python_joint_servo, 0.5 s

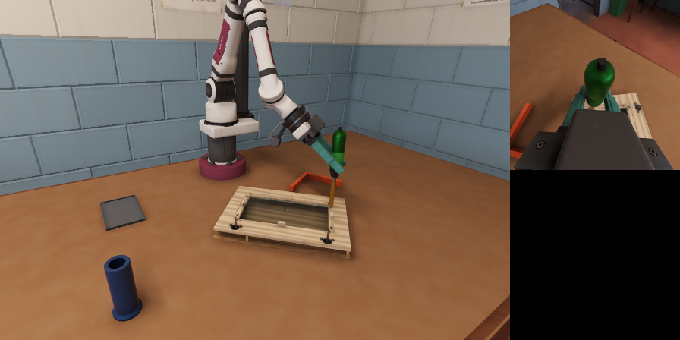R joints -2 22 133 -47 -36 38, 433 119 157, 60 45 -66, 59 -81 -1, 31. Camera 873 -397 426, -78 48 -40, 52 86 2
arm.servo_j([-0.031, 0.381, 2.320, -0.826, -0.625, 0.670])
arm.gripper.move(0.031)

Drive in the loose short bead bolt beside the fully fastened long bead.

arm.servo_j([-0.047, 0.377, 2.319, -0.811, -0.601, 0.646])
arm.gripper.move(0.000)
